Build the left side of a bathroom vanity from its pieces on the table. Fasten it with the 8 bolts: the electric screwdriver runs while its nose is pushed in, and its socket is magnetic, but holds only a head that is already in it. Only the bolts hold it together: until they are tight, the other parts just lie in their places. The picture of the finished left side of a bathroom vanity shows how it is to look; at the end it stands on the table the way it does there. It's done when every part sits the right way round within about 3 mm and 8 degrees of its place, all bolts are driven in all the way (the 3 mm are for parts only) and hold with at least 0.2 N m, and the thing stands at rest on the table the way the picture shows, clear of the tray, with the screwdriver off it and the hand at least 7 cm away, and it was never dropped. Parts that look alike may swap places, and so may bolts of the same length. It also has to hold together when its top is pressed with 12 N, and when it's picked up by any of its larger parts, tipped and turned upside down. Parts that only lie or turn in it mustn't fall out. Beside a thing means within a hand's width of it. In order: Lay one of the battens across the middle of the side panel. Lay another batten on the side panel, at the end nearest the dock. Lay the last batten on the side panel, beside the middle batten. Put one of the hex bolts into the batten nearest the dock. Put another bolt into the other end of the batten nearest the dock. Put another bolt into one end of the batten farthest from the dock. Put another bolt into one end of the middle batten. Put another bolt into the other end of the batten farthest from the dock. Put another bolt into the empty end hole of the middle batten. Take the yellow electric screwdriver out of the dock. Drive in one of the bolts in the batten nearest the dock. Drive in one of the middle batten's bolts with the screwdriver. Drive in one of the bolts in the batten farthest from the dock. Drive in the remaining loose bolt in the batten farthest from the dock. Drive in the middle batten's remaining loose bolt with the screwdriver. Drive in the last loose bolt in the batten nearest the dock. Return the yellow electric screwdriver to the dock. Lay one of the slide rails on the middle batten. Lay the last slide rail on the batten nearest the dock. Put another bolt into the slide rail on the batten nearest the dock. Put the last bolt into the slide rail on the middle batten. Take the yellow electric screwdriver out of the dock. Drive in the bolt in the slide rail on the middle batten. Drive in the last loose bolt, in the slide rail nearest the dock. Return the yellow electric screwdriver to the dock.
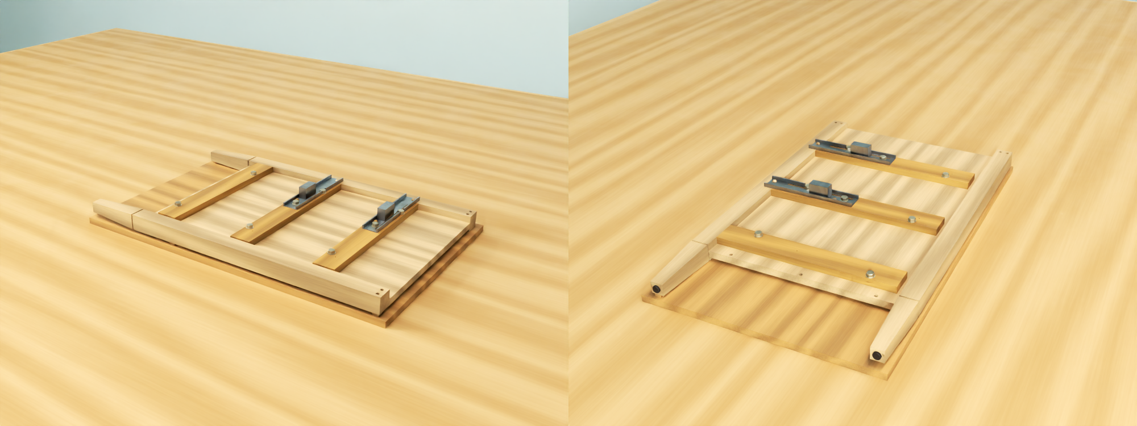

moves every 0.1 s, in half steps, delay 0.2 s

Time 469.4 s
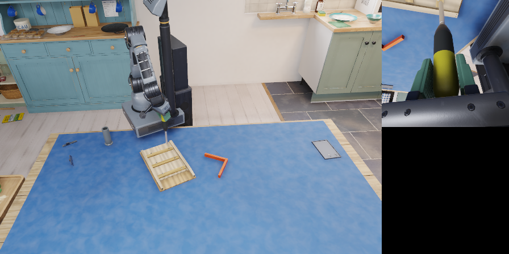C538 R461709543520596522426500567032e425623604

hold
hold
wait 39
R503502500
R508510499
R514516498499498502500
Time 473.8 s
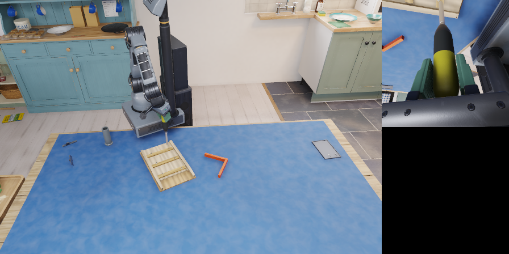C538 R461710543520595522426500567032e425623603

R514516498
R510514500
R503510502
R499506502
hold
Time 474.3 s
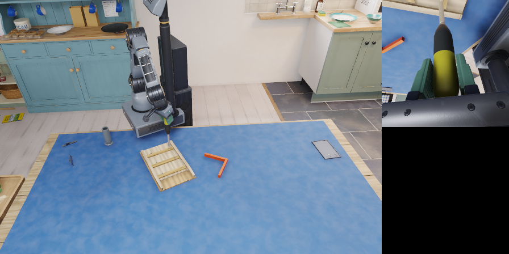C538 R464715543519596522425500567032e427624601

hold
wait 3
R500502500
R499506502
R497508500
R498508499
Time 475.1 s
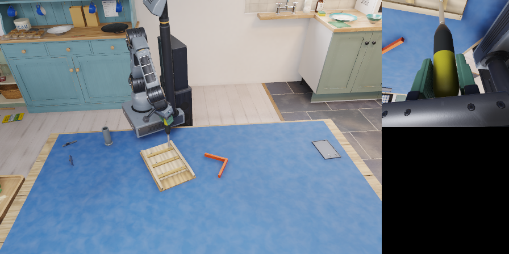C538 R464715543519596522425500567032e427624600

R500508500
R500508500
R499508502
R499510502
hold
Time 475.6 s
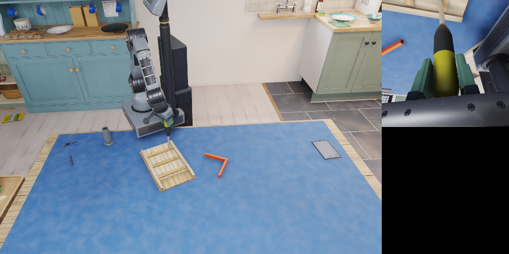C538 R464718543519596522425500567032e428625599

hold
R500506500
hold
R502506501
R502506501
